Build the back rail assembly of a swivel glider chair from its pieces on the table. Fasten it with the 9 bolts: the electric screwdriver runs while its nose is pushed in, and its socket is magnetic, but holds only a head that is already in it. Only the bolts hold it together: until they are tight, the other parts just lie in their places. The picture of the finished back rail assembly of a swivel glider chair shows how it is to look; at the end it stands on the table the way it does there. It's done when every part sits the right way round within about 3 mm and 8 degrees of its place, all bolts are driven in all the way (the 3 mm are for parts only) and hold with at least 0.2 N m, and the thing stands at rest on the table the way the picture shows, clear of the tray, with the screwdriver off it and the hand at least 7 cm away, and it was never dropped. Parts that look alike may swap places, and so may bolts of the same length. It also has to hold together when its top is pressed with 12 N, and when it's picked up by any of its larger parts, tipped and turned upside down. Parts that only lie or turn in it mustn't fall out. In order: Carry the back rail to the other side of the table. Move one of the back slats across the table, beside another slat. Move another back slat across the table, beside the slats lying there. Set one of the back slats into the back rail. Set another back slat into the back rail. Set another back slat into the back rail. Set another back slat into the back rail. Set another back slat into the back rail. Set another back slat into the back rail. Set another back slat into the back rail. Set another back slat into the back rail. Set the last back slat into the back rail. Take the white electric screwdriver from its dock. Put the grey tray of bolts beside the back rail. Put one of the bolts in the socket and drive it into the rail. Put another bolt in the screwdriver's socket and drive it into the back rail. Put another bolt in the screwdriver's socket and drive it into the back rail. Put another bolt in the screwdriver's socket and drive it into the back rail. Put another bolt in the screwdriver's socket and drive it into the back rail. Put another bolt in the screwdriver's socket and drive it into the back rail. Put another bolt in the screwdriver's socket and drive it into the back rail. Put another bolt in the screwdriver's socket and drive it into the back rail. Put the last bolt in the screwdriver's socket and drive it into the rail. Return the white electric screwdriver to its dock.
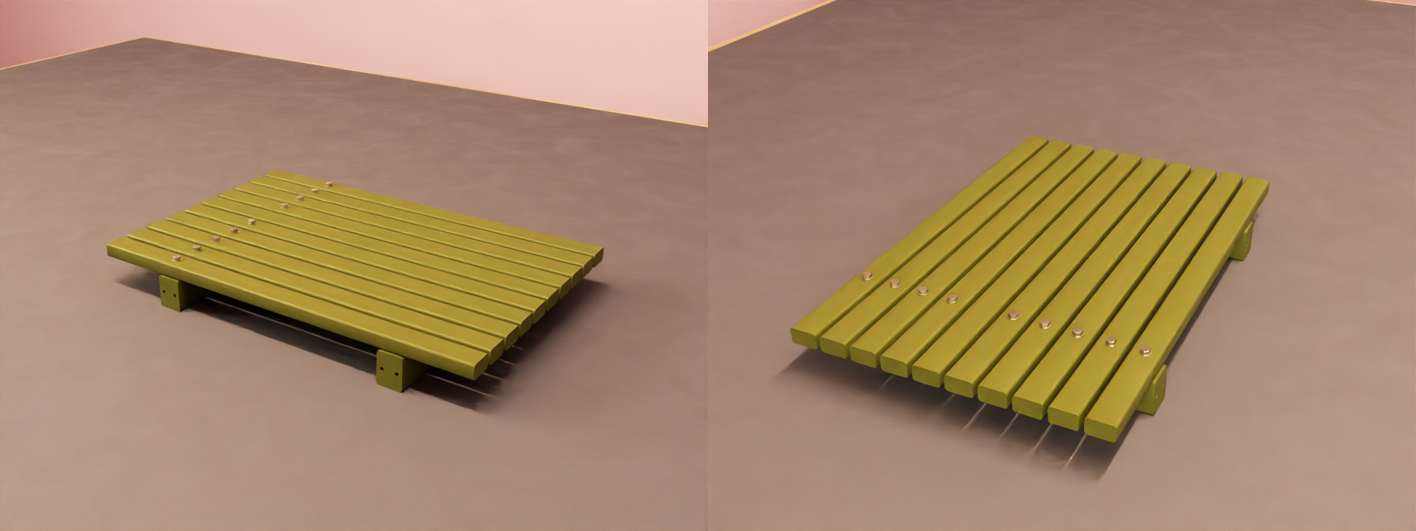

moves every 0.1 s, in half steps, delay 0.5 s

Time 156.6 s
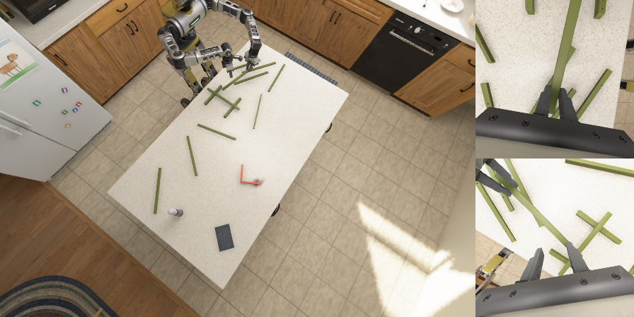C573 R496797501514599503524500403044e420744477 L529818525483598487436500577017e522771603

R499524499
R499510499 L500500500
hold
hold
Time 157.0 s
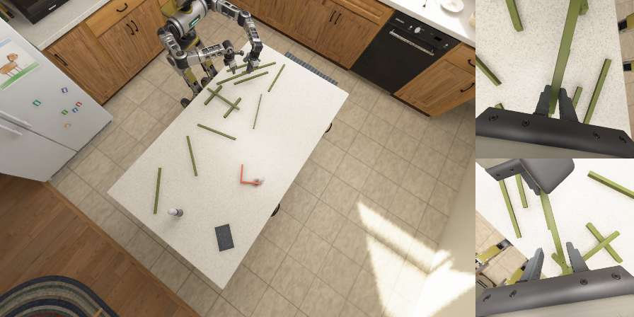C573 R498801507515599507540501408044e423747478 L528817520480598491458500591017e518768594

hold
hold
hold
hold
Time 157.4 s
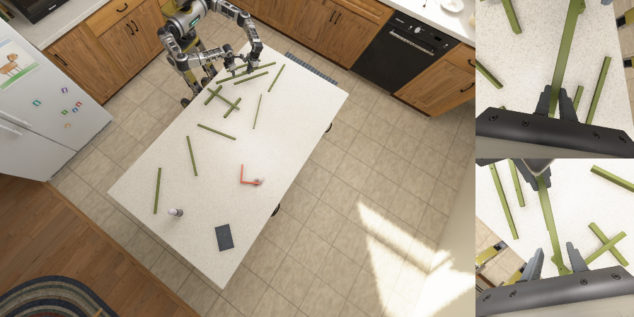C573 R498805507515599507540501408044e423749477 L528817520480598492461500592017e517768593

R500504500499500499490
R501522501e500502500
R504540501501500499500
R504544501501500499500
R501540499
R500530500
R500522500
R500512500
